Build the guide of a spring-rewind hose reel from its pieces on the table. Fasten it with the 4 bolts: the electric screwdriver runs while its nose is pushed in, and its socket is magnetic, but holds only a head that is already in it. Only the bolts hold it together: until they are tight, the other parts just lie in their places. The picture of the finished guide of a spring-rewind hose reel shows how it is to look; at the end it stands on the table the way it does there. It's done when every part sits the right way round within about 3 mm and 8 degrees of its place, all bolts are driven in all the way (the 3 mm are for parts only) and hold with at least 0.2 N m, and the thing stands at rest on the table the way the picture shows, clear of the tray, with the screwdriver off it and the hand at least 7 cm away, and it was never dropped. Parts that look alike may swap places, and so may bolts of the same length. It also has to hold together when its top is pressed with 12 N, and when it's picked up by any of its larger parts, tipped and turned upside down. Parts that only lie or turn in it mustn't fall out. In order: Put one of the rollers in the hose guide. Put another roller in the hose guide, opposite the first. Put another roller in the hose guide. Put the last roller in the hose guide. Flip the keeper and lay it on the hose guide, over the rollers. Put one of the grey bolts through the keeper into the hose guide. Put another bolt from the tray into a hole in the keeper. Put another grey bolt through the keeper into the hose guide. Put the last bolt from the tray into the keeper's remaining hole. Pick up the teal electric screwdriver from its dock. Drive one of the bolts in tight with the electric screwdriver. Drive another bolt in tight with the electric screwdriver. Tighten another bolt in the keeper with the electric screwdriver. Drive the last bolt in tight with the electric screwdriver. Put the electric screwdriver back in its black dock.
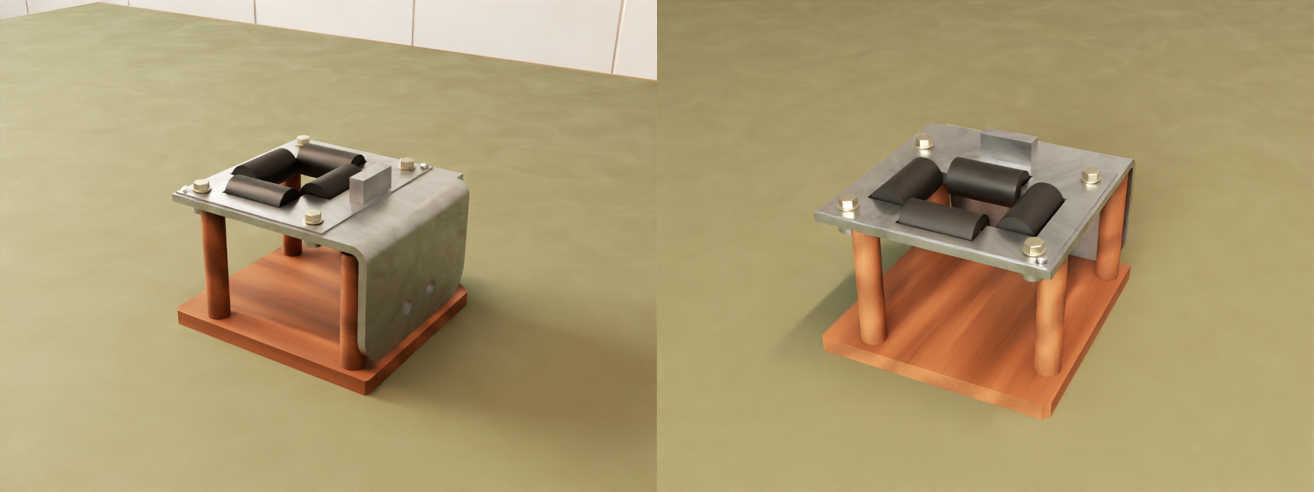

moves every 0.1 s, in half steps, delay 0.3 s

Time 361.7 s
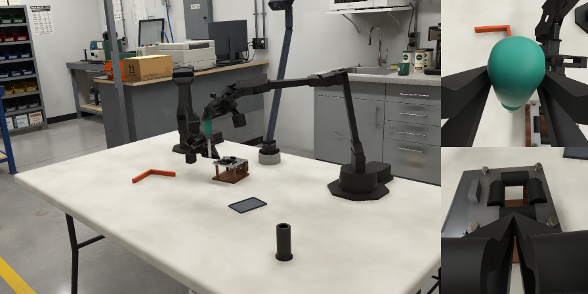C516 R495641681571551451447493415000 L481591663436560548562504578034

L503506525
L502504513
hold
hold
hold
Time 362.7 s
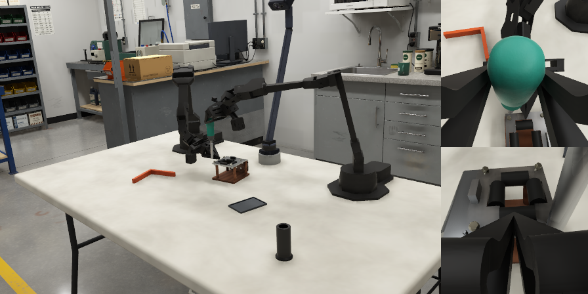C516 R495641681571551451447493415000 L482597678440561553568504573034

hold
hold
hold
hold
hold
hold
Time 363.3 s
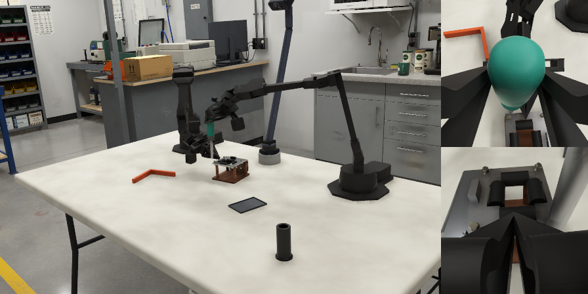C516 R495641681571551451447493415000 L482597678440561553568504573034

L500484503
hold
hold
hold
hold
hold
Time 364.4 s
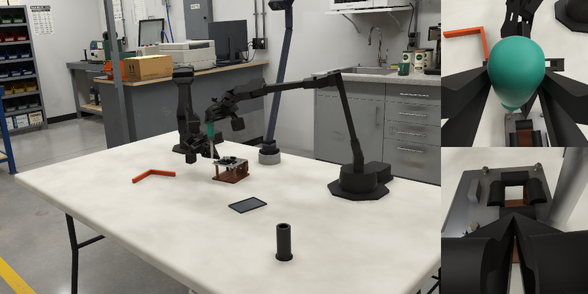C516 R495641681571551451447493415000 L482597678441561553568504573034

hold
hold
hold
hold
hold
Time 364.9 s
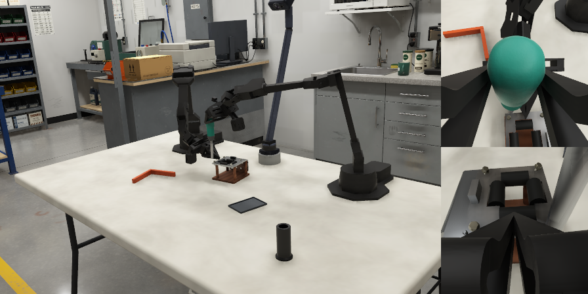C516 R495641681571551451447493415000 L482598678441561553568504573034

hold
hold
hold
hold
hold
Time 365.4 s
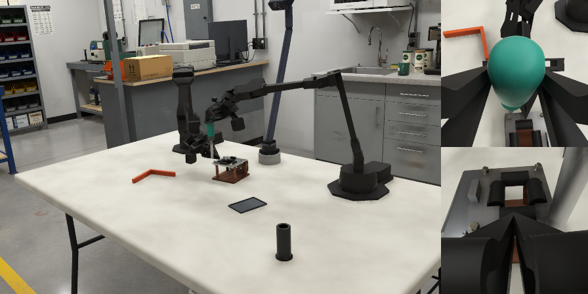C516 R495641681571551451447493415000 L482598678441561553568504573034

hold
hold
hold
hold
hold
hold
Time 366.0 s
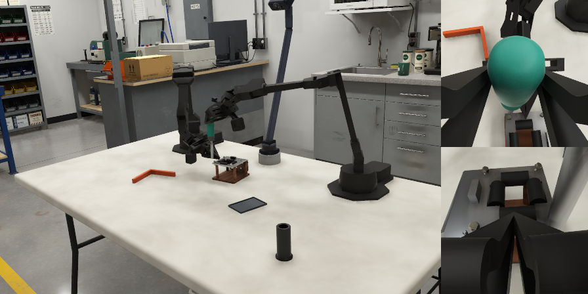C516 R495641681571551451447493415000 L482598678441561553568504573034

hold
hold
hold
hold
hold
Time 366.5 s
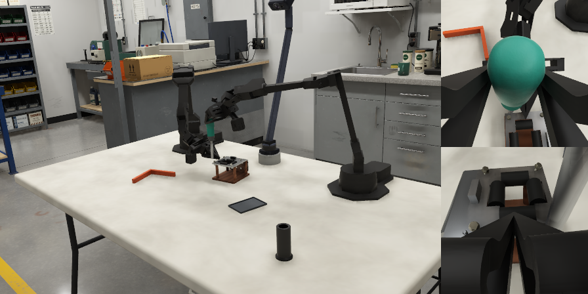C516 R495641681571551451447493415000 L482598678441561553568504573034

hold
L499482501
L497484497
L494486489503498503500
L490488482
L488492478502496504500
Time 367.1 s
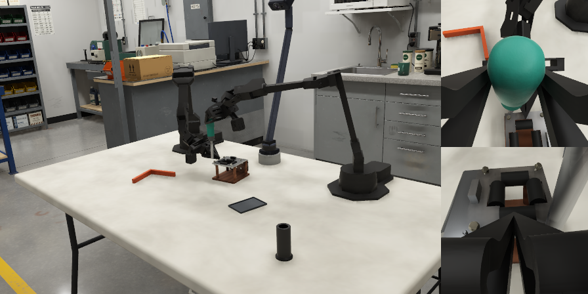C516 R495641681571551451447493415000 L482598678441561553568504573034

L491492480
L495494487
L497494492
L498486496
L503462500503498508500
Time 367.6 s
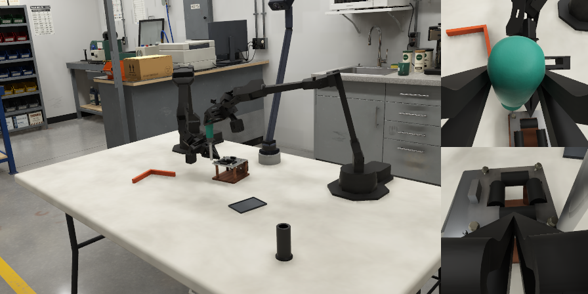C516 R495641681571551451447493415000 L481599675440561552568504573034

L509440503505500513500
L511436503
L516438504
L518438504
L521436504
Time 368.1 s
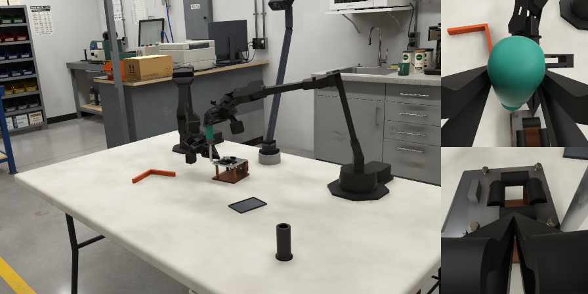C516 R495641681571551451447493415000 L481600675440561552568504574034

L520434502
L517434502
hold
L510440501
L501456499504500510500
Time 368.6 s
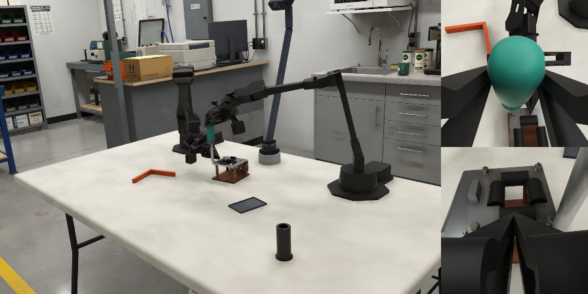C516 R495641681571551451447493415000 L482600675440561552568504573034

L494470497503500506500
L491468497
L489464497
L492462506
L496460513
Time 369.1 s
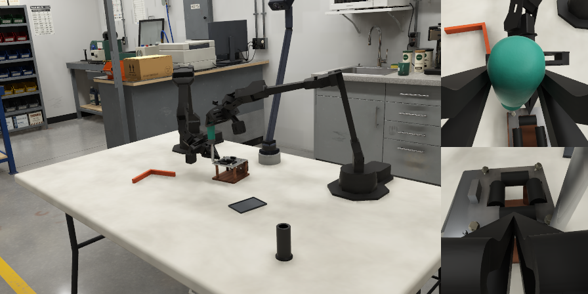C516 R495641681571551451447493415000 L483600675440561553568504573034

L499462518
L502464521503502506500
hold
hold
L499472507
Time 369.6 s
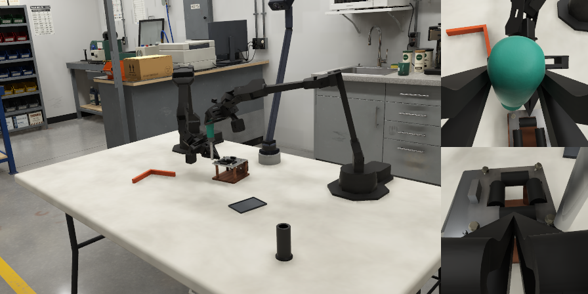C516 R495641681571551451447493415000 L482598676440561552568504573034

hold
hold
hold
hold
hold
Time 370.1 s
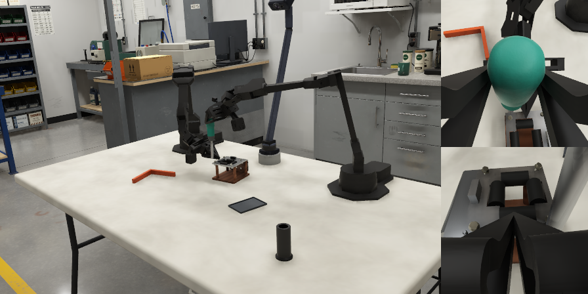C516 R495641681571551451447493415000 L482597677441561553568504573034

hold
hold
hold
hold
hold
hold
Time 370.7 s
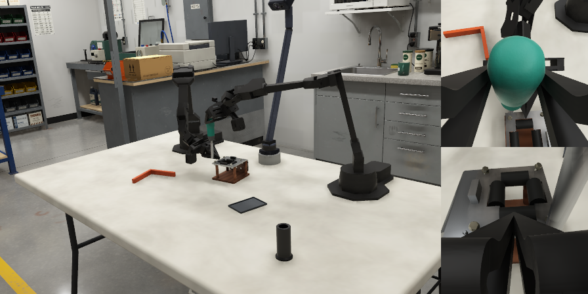C516 R495641681571551451447493415000 L482597677441561553568504573034

hold
hold
hold
hold
hold
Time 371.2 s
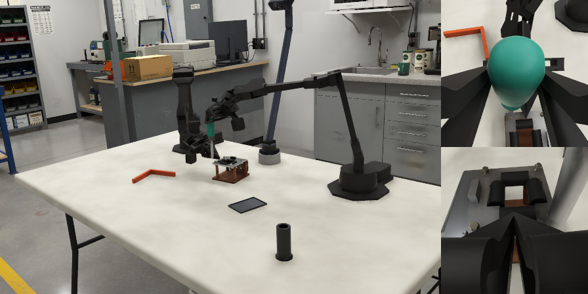C516 R495641681571551451447493415000 L482597677441561553568504573034

hold
hold
hold
hold
hold
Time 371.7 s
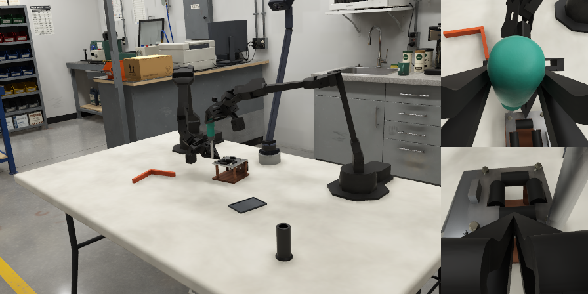C516 R495641681571551451447493415000 L482597677441561553568504573034

hold
hold
hold
hold
hold
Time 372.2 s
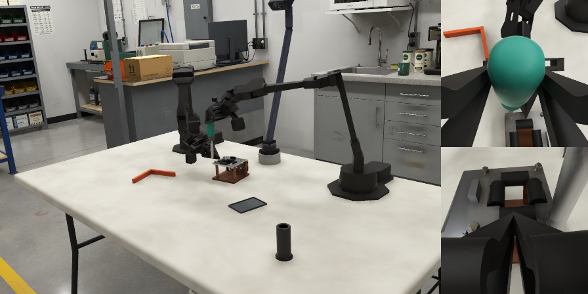C516 R495641681571551451447493415000 L482597677441561553568504573034

hold
hold
hold
hold
hold
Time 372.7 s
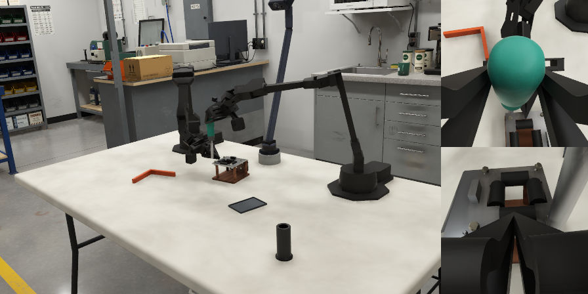C516 R495641681571551451447493415000 L482597677441561553568504573034

hold
hold
hold
hold
hold
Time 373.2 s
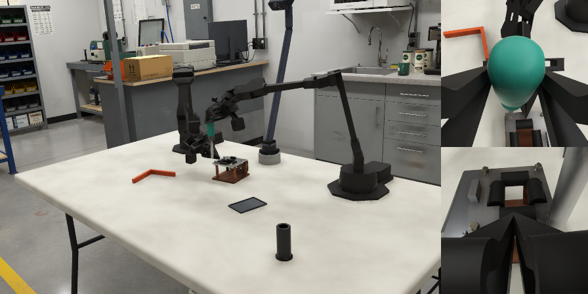C516 R495641681571551451447493415000 L482597677441561553568504573034

hold
hold
hold
hold
L503460500503500508500
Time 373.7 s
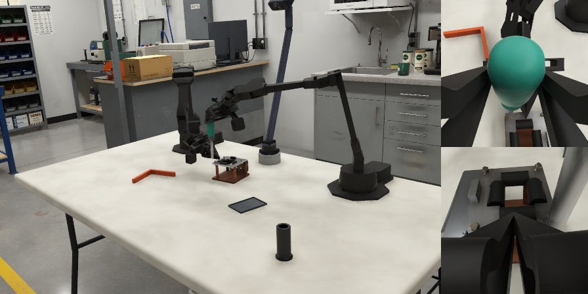C516 R495641681571551451447493415000 L482597677441561553568504573034

L508444494505498513500
L514440488
L519442483
L521440481
L519440483
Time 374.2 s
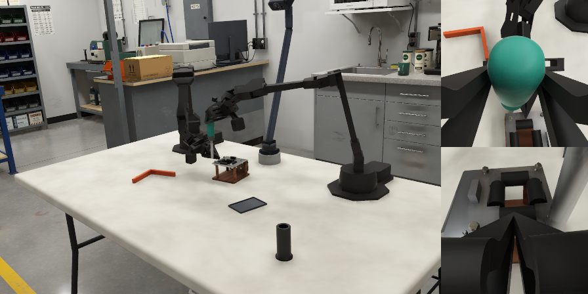C516 R495641681571551451447493415000 L482598677441561553568504573034

L512458487503498511500
L505480491503498506500
L501484496502500504500
L501484499502500504500
L501486499
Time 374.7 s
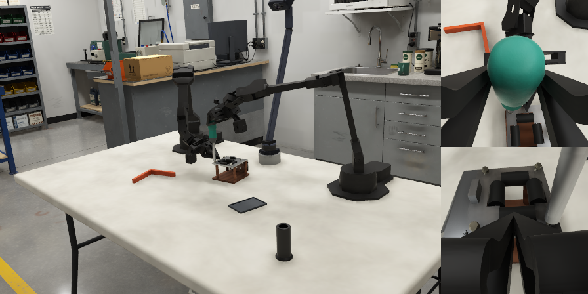C516 R495641681571551451447493415000 L484599675441561553568504573034

L500488500500500503500
L500490500
L500492500
hold
hold
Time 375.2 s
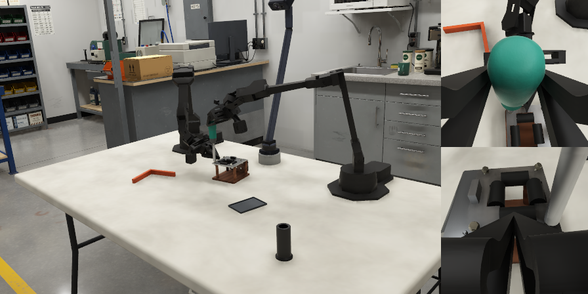C516 R495641681571551451447493415000 L484600675441561553568503573034

hold
hold
hold
hold
hold
hold
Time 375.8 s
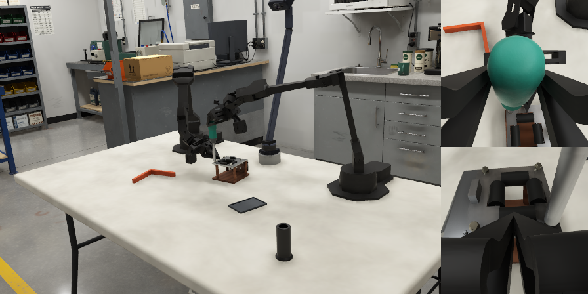C516 R495641681571551451447493415000 L484600675441561553568503573034

L501488501
L506460500502500507500
L508428500505500513500
L510416498505500515500
L510416496
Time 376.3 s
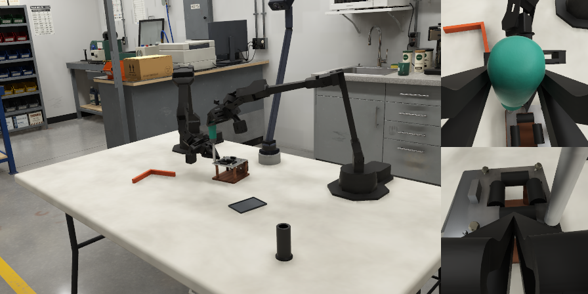C516 R495641681571551451447493415000 L484600675441561553568503573034

L504440496503498511500
L500470497502498507500
L497482497503498506500
L499484499
L499486499
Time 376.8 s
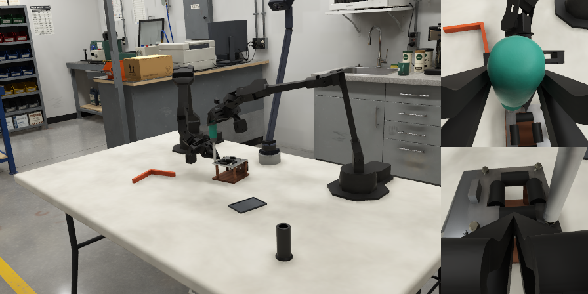C516 R495641681571551451447493415000 L484599675441561553568503573034

L499486499
L499486499502498504500
L499488499501500501500
L499490499
hold
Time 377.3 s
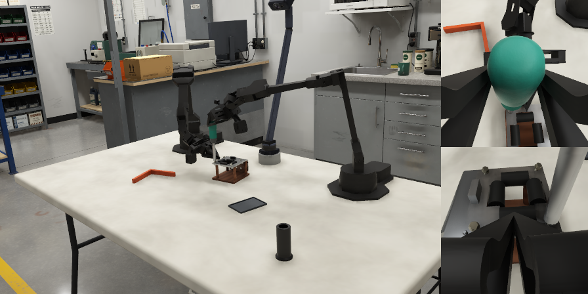C516 R495641681571551451447493415000 L484600675441561553568504573034

L499492499
L499494499
hold
hold
hold
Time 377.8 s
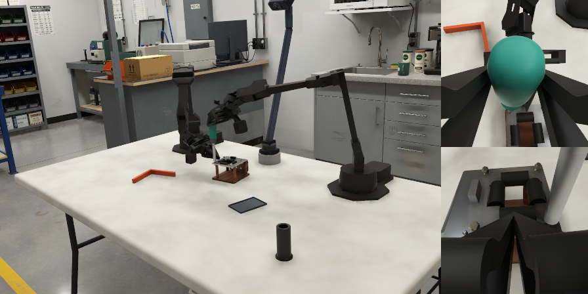C516 R495641681571551451447493415000 L484600675441561553568503573034

hold
hold
hold
hold
hold
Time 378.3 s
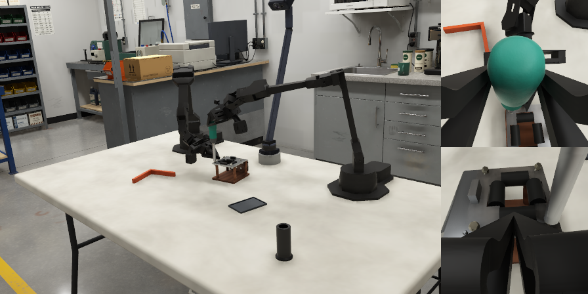C516 R495641681571551451447493415000 L484600675441560553568503573034

L499484501
L502462504502500507500
L499450510503500508500
L492454514503500508500
L486460517503500506500
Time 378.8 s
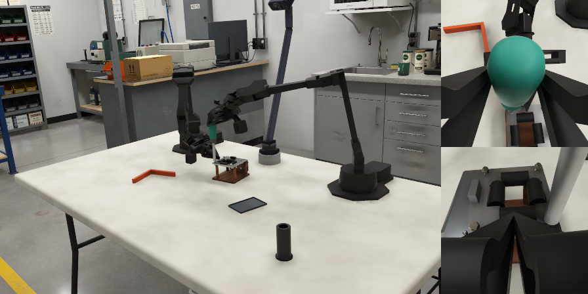C516 R495641681571551451447493415000 L484600675441560553568503573034

L485468516
L485476513
hold
hold
hold
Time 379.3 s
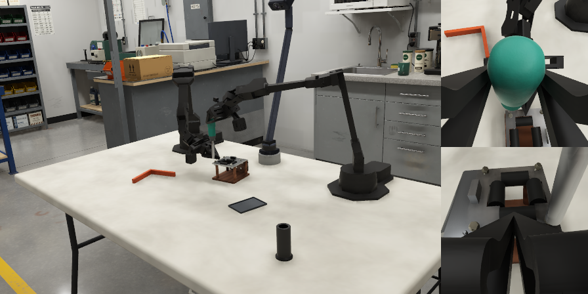C516 R495641681571551451447493415000 L483597677440560553568504573034

hold
hold
hold
hold
hold
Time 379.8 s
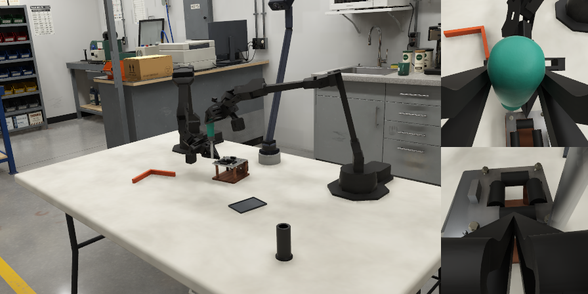C516 R495641681571551451447493415000 L482598677441561553568504573034

hold
hold
hold
hold
hold
